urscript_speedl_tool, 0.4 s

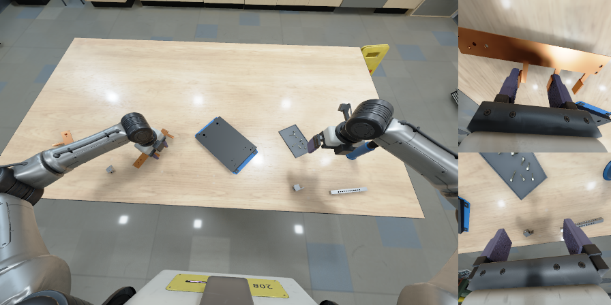R 334 486 206, 0 100 0, 100 0 -5, 94. L -299 600 245, -2 100 -3, 47 4 88, 53. Base. Camera 645, 0 93 36, 100 0 0

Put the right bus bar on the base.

speedl(in_tool([0.000, 0.000, 0.000, 0.00, 0.00, 0.00]), a=5) # right
rq_move(0) # right
speedl(in_tool([-0.094, 0.079, -0.061, 0.06, 0.00, 0.80]), a=5) # left
rq_move(139) # left
set_base([0.000, 0.000, 0.000])
